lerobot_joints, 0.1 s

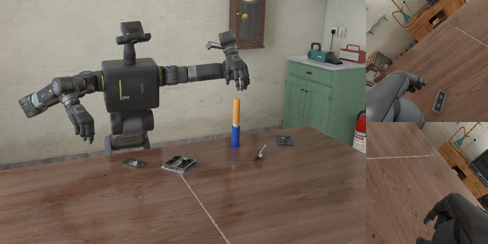R joints 87 52 -55 93 77 -78 9, 592 -263 184, 0 0 -100, 89 45 1, 14, tips 15 26 124, 15 67 126, 7 43 74, -10 40 66, -22 39 60. L joints 110 72 -60 102 82 -96 29, 485 394 312, 0 -1 -100, -100 -3 0, 96, tips 15 12 123, 21 -106 124, 4 -106 125, -13 -107 122, -28 -104 102. Torso joints 180. Base. Camera 1865 -276 671, -90 28 -33, 30 95 -2
{"right_j1.pos": 86.7, "right_j2.pos": 52.1, "right_j3.pos": -54.9, "right_j4.pos": 92.6, "right_j5.pos": 76.5, "right_j6.pos": -78.1, "right_j7.pos": 8.9, "right_grip.pos": 15, "right_thumb_x.pos": 14.9, "right_thumb_y.pos": 26.1, "right_thumb_z.pos": 124.2, "right_index_x.pos": 15.1, "right_index_y.pos": 66.7, "right_index_z.pos": 125.6, "right_middle_x.pos": 6.5, "right_middle_y.pos": 43.4, "right_middle_z.pos": 74.2, "right_ring_x.pos": -9.9, "right_ring_y.pos": 40.3, "right_ring_z.pos": 66.5, "right_little_x.pos": -21.5, "right_little_y.pos": 38.7, "right_little_z.pos": 60.0, "left_j1.pos": 109.9, "left_j2.pos": 71.8, "left_j3.pos": -60.5, "left_j4.pos": 102.0, "left_j5.pos": 82.1, "left_j6.pos": -95.8, "left_j7.pos": 29.2, "left_grip.pos": 100, "left_thumb_x.pos": 15.1, "left_thumb_y.pos": 12.0, "left_thumb_z.pos": 123.1, "left_index_x.pos": 21.1, "left_index_y.pos": -105.7, "left_index_z.pos": 124.2, "left_middle_x.pos": 4.0, "left_middle_y.pos": -106.2, "left_middle_z.pos": 125.3, "left_ring_x.pos": -12.5, "left_ring_y.pos": -106.9, "left_ring_z.pos": 121.5, "left_little_x.pos": -28.1, "left_little_y.pos": -104.4, "left_little_z.pos": 102.2, "t1.pos": 179.9, "forward.pos": 0.0, "left.pos": 0.0, "turn_left.pos": 0.0}

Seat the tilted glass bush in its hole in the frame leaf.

{"right_j1.pos": 86.8, "right_j2.pos": 52.0, "right_j3.pos": -55.0, "right_j4.pos": 92.7, "right_j5.pos": 76.4, "right_j6.pos": -78.2, "right_j7.pos": 9.1, "right_grip.pos": 14, "right_thumb_x.pos": 15.0, "right_thumb_y.pos": 26.7, "right_thumb_z.pos": 124.3, "right_index_x.pos": 14.9, "right_index_y.pos": 66.9, "right_index_z.pos": 125.7, "right_middle_x.pos": 5.7, "right_middle_y.pos": 43.5, "right_middle_z.pos": 73.8, "right_ring_x.pos": -9.9, "right_ring_y.pos": 40.1, "right_ring_z.pos": 66.1, "right_little_x.pos": -21.3, "right_little_y.pos": 38.9, "right_little_z.pos": 59.3, "left_j1.pos": 109.8, "left_j2.pos": 72.0, "left_j3.pos": -60.5, "left_j4.pos": 101.9, "left_j5.pos": 82.1, "left_j6.pos": -95.7, "left_j7.pos": 29.0, "left_grip.pos": 100, "left_thumb_x.pos": 15.0, "left_thumb_y.pos": 12.0, "left_thumb_z.pos": 123.1, "left_index_x.pos": 21.1, "left_index_y.pos": -105.7, "left_index_z.pos": 124.2, "left_middle_x.pos": 4.0, "left_middle_y.pos": -106.2, "left_middle_z.pos": 125.3, "left_ring_x.pos": -12.6, "left_ring_y.pos": -106.9, "left_ring_z.pos": 121.5, "left_little_x.pos": -28.2, "left_little_y.pos": -104.4, "left_little_z.pos": 102.2, "t1.pos": 179.9, "forward.pos": -0.1, "left.pos": 8.1, "turn_left.pos": 0.0}
